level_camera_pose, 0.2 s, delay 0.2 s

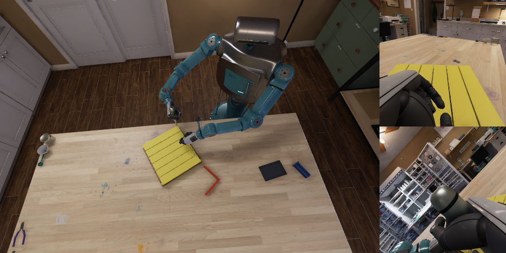R -96 924 537, 89 2 -45, -45 6 -89, 0, tips 35 64 102, 20 38 68, 5 37 67. L -107 1063 462, -50 73 46, 66 -2 75, 3, tips 18 -34 107, 18 -60 108, 7 -44 74. Base. Camera 1157, -5 89 45, 100 6 0
R476731384589502455455506411000t500500500i500500500m500500500 L473766366450573546566498575003t500500500i500500500m500500500 B500500500

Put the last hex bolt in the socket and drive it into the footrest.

R476733384589503455455506411000t500502500i501507490m500509490
